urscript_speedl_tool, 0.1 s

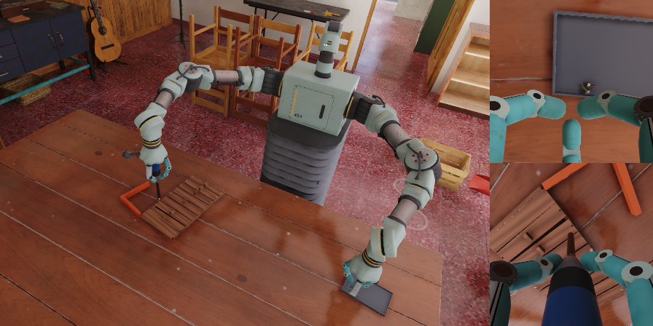R -265 840 901, -1 100 0, 22 0 98, 21, tips 0 -18 146, 17 8 146, -17 8 146. L 427 949 555, -6 100 2, 100 6 0, 14, tips 0 15 133, 13 -7 133, -13 -7 132. Base. Camera 997, 5 64 77, 100 -8 0

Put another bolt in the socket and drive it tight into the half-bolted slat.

speedl(in_tool([0.004, -0.003, 0.031, 0.00, 0.00, 0.00]), a=5) # right
rq_move(244) # right
set_thumb([0.000, 0.000, 0.000]) # right
set_index([0.000, 0.000, 0.000]) # right
set_middle([0.000, 0.000, 0.000]) # right
speedl(in_tool([-0.022, 0.016, 0.030, -0.10, -0.04, -0.46]), a=5) # left
rq_move(230) # left
set_thumb([0.000, 0.000, 0.000]) # left
set_index([0.000, 0.000, 0.000]) # left
set_middle([0.000, 0.000, 0.000]) # left
set_base([0.000, 0.000, 0.00])
